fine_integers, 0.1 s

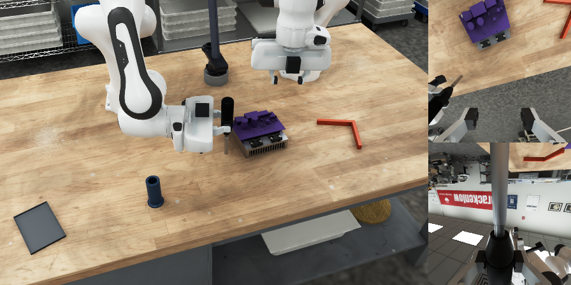R 530 -145 231, 32 95 0, -95 32 0, 33. L 517 32 324, 8 -3 -100, 32 95 0, 56. Camera 1307 -427 917, -70 22 -68, 30 95 0
53043,-14502,23051,-9688,13488,9672,3341,51722,3178,32405,4888,30185,-216,5644

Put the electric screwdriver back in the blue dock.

53450,-19466,23249,-9674,13474,9676,43,51266,7940,31307,4771,30291,-192,5644
